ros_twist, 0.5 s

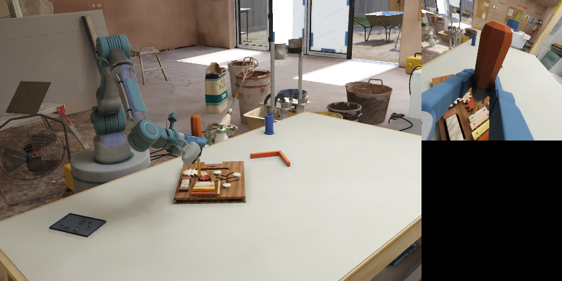R 564 53 188, -4 94 -35, 100 5 1, 33. Base. Camera 1688 -879 713, -71 62 -34, 67 74 -5

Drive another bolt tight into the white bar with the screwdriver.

twist: {linear: {x: 0.000, y: 0.000, z: -0.007}, angular: {x: 0.00, y: 0.00, z: 0.00}}
gripper: {position: 0.020}
cmd_vel: {linear: {x: 0.000, y: 0.000}, angular: {z: 0.000}}
